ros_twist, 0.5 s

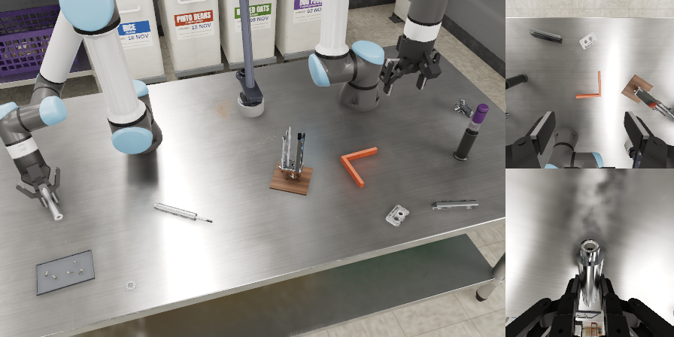R 278 -717 27, 46 17 -87, -34 94 0, 23. L 488 275 380, 0 0 -100, 0 -100 0, 85. Camera 1279 -348 1043, -67 19 -72, 27 96 -1

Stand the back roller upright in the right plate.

right_twist: {linear: {x: 0.003, y: 0.007, z: 0.092}, angular: {x: -0.01, y: -0.01, z: 0.03}}
right_gripper: {position: 0.000}
left_twist: {linear: {x: -0.045, y: -0.106, z: 0.023}, angular: {x: 0.00, y: 0.00, z: 0.42}}
left_gripper: {position: 0.049}
